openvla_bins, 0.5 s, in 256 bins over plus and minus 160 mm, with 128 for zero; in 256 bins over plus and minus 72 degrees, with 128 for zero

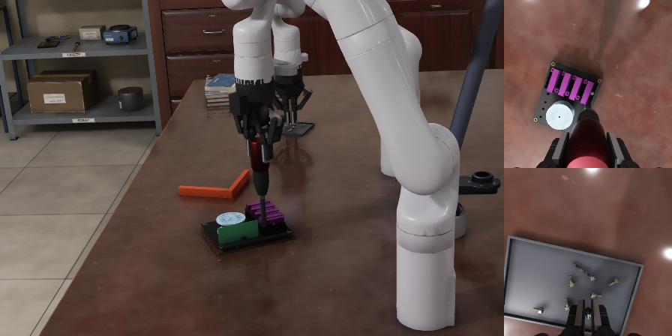R 107 -146 2333, 6 93 36, 98 2 -22, 6. L 15 -40 1636, 7 92 38, 64 25 -73, 38. Camera 1524, -7 -93 -36

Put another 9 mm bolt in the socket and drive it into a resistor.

107 123 149 128 128 128 17 128 128 128 128 128 128 83
